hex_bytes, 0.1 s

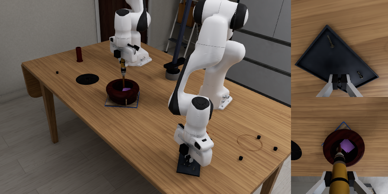R -107 639 1378, 0 100 0, 66 0 -75, 30. L 211 833 843, -5 100 -4, 53 -1 -85, 6. Camera 859, 1 53 85, 100 -3 0

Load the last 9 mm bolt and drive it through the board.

800800800800800800FFF8227F0826800800800FFF
